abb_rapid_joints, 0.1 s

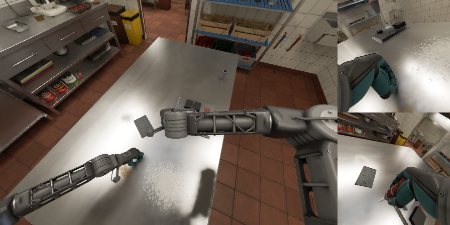R joints 93 27 -98 117 56 -77 84, 463 19 975, -5 1 -100, 98 21 -5, 27, tips 14 26 124, 23 67 125, 5 68 126, -11 43 56. L joints 10 70 -54 126 47 -31 22, 332 177 756, -14 -20 -97, -79 61 -1, 0, tips 18 -39 107, 19 -53 109, 6 -43 75, -10 -40 66. Torso joints 328. Base. Head 1 58. Camera 228 1 1478, 52 1 -85, 1 -100 0
T_ROB_R: MoveAbsJ [93.5,27.0,-97.5,117.0,56.0,-76.7,84.4], vmax, fine, tool0;
T_ROB_R: g_MoveTo 26.8;
T_ROB_R: Set_thumb [14.1,26.0,124.4];
T_ROB_R: Set_index [23.3,67.3,125.2];
T_ROB_R: Set_middle [5.5,68.3,125.6];
T_ROB_R: Set_ring [-10.6,42.9,55.7];
T_ROB_L: MoveAbsJ [10.0,70.4,-53.8,126.3,46.7,-31.1,21.9], vmax, fine, tool0;
T_ROB_L: g_MoveTo 0.0;
T_ROB_L: Set_thumb [17.6,-39.4,106.6];
T_ROB_L: Set_index [18.9,-52.5,108.7];
T_ROB_L: Set_middle [6.5,-43.1,74.5];
T_ROB_L: Set_ring [-10.1,-40.1,66.0];
Set_torso [328.5];
Set_base [0.0,0.0,0.0];
Set_head [0.7,58.4];

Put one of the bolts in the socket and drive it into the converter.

T_ROB_R: MoveAbsJ [93.5,27.0,-97.4,117.0,56.2,-76.7,84.3], vmax, fine, tool0;
T_ROB_R: g_MoveTo 12.2;
T_ROB_R: Set_thumb [17.5,57.1,113.3];
T_ROB_R: Set_index [21.5,51.2,120.1];
T_ROB_R: Set_middle [5.8,53.4,120.3];
T_ROB_L: MoveAbsJ [10.0,70.3,-53.9,126.2,46.7,-31.1,21.8], vmax, fine, tool0;
T_ROB_L: Set_thumb [17.6,-43.4,103.6];
T_ROB_L: Set_index [19.9,-46.5,104.6];
T_ROB_L: Set_middle [6.5,-43.1,71.5];
T_ROB_L: Set_ring [-10.1,-40.2,63.0];
Set_base [0.1,0.0,0.0];
Set_head [0.8,58.5];
